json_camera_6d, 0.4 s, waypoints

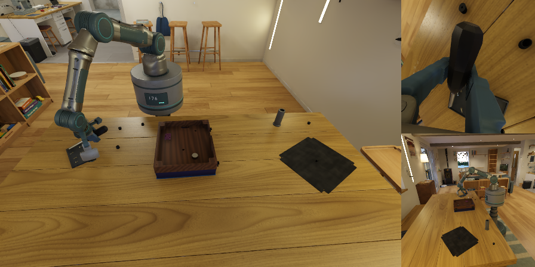R -541 28 951, -12 34 93, 46 85 -25, 31. Base. Camera 1467, 2 -75 -67
{"arm": {"position": [-0.541, 0.028, 0.951], "rotation": [0.880, -0.399, 0.259, 0.460, 0.851, -0.253], "gripper": 0.031}, "base": [0.000, 0.000, 0.000]}

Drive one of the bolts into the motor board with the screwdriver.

{"arm": {"position": [-0.540, 0.030, 0.944], "rotation": [0.916, -0.337, 0.218, 0.401, 0.745, -0.533], "gripper": 0.000}, "base": [0.000, -0.001, 0.000]}
